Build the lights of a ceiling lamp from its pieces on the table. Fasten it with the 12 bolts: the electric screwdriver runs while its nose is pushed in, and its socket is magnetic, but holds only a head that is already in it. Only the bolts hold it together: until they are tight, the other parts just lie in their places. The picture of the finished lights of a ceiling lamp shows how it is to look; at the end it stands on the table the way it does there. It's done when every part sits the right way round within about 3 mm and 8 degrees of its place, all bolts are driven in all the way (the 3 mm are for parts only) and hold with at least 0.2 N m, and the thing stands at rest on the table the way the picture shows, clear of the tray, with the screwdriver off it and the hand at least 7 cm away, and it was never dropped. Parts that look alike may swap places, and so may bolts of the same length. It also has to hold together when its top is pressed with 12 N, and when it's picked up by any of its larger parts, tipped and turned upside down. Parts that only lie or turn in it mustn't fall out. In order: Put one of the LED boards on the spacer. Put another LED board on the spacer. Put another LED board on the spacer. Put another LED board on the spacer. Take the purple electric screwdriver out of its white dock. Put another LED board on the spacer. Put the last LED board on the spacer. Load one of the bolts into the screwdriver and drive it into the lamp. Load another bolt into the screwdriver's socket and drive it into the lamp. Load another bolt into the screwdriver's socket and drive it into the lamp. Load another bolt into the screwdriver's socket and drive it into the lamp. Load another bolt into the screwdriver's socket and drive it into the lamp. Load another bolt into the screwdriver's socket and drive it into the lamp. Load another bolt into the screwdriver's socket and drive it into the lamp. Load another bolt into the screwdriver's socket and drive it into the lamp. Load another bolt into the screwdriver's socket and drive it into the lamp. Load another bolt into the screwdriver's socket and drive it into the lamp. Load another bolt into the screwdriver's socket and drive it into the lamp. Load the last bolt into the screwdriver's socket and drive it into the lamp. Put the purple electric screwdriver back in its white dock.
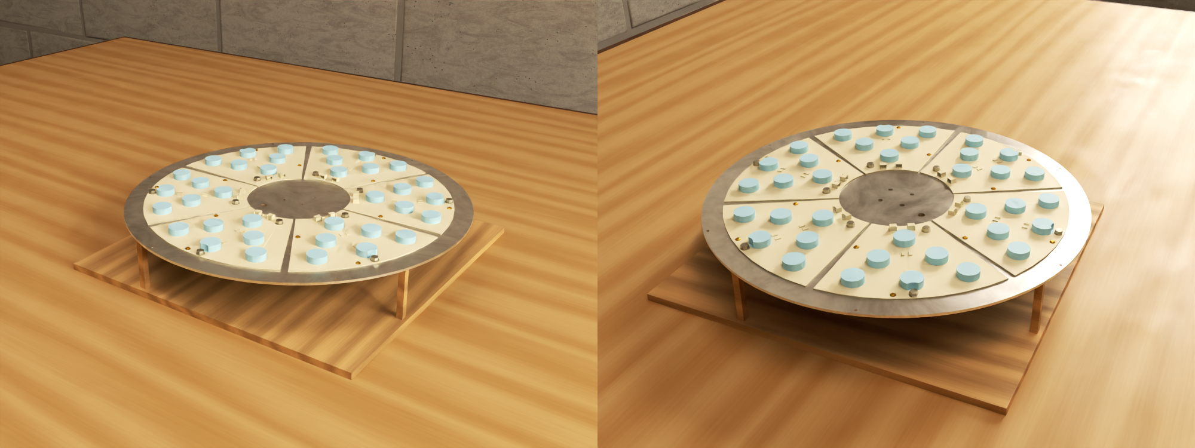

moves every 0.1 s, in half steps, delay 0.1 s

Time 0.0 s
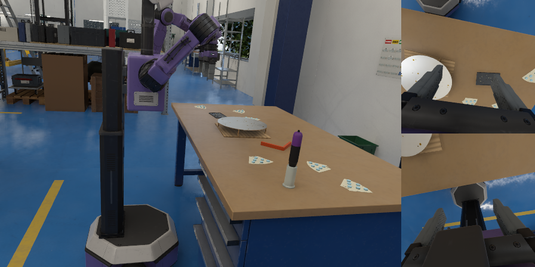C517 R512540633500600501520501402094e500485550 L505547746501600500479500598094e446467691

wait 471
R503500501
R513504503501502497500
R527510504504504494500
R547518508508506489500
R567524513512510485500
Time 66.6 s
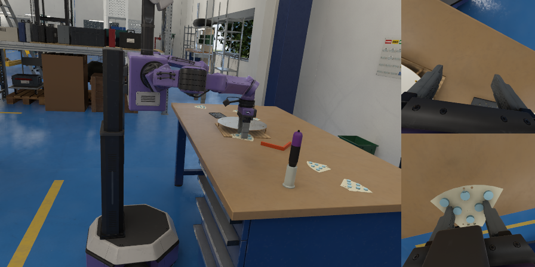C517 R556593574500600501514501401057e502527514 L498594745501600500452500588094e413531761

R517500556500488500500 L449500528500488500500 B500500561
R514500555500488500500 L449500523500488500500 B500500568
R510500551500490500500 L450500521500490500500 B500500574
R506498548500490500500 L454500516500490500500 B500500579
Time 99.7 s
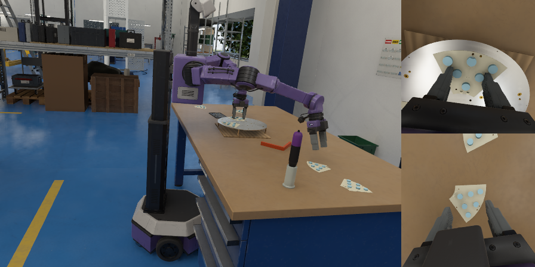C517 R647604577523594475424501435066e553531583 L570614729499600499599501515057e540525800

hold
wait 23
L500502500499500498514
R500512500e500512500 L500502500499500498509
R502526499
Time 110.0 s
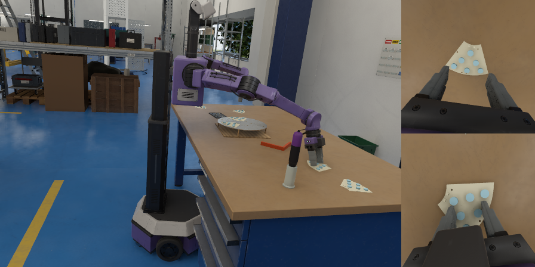C517 R647622577523594475424501435050e556540587 L587606848500600499520501598072e511532817

R481402525500488500500e470440459
R466398548500476500500
R447418578498464501500
R434446600498454501500
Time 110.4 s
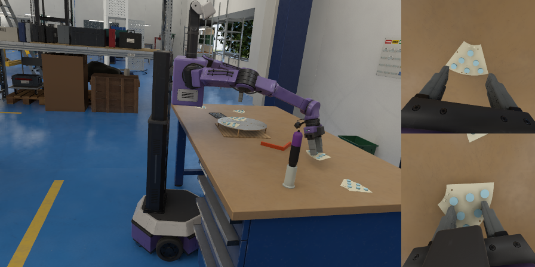C517 R644608582526594477430502428050e551531580 L587606848500600499520501598072e511533817

R424474616501448502500e451470451
R419490624501444502500
R416498627501442502500
R413500631501440502500
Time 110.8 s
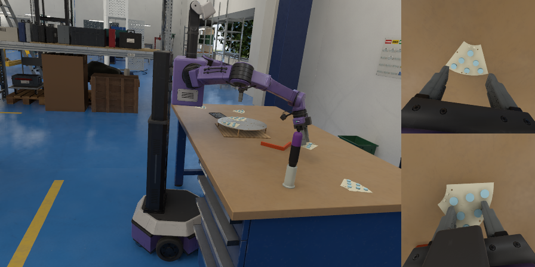C517 R634605598530594483449501414050e545527575 L587606848500600499520501598072e511533817

R413500633501440502500e476496479
R413500633501440502500
R413500633501440502500
R412500632501442502500
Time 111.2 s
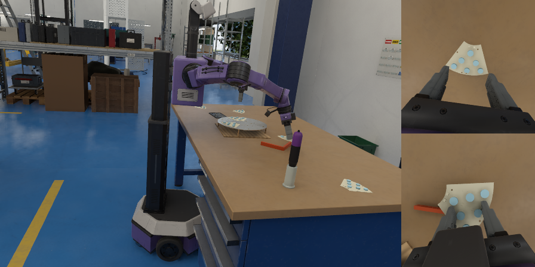C517 R619605620534594494481501402050e541525571 L587606848501600499520501598072e511532817

R410500633501442502500e504496503
R409500631500442500500
R409500631500440500500
R413500629502440499500
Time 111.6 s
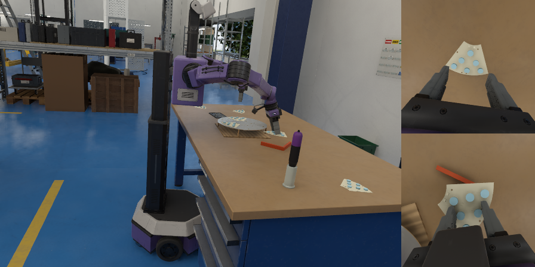C517 R606605639534594504511500401050e542524572 L587606848501600499520501598072e511532817

R412502627501440502500e529496530
R413502626501442502500
R412504627501442502500
R414504628501442502500e545498554
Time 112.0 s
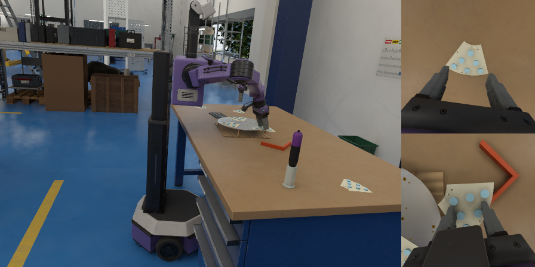C517 R593605658531594514541500409050e547523577 L587606848501600499520501598072e511533817

R413502626503442501500
R417502620503446501500
R432516597502456499500
R454532568500470500500e535518547
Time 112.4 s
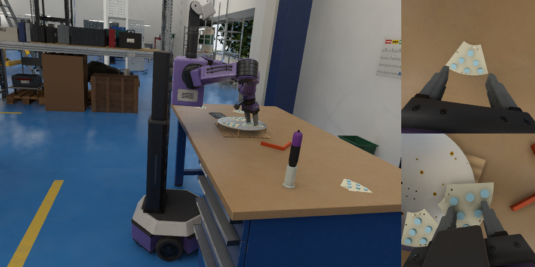C517 R580606677526594523564501424050e553523587 L587606848501600499520501598072e511533817

R475536539500482500500
R489530519
R496518506
hold
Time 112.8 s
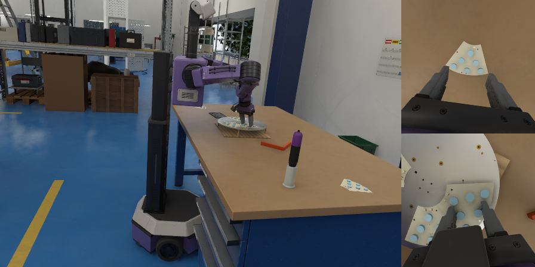C517 R577610681524594524570501429050e556525591 L587606848501600499520501598072e511533817

hold
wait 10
R500502500
hold
R499506503
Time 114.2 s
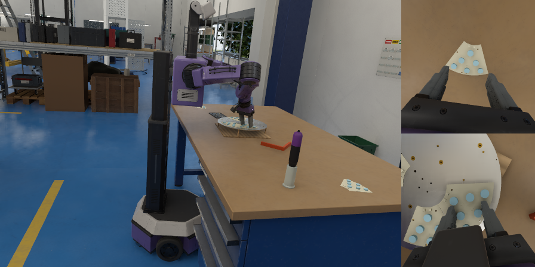C517 R577611682524594525570501429050e557526591 L587606848501600499520501598072e511533817

R499506503
R499508503
R500506500
hold
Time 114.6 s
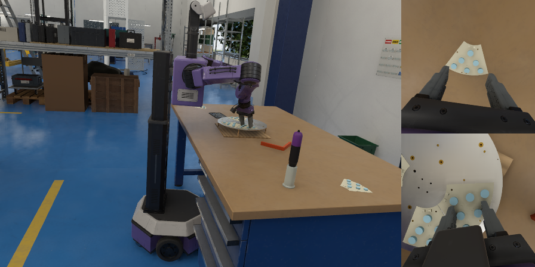C517 R577612682524594525570501429050e557526591 L587606848501600499520501598072e511533817

hold
hold
hold
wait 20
R500502500500502500514 L500508500
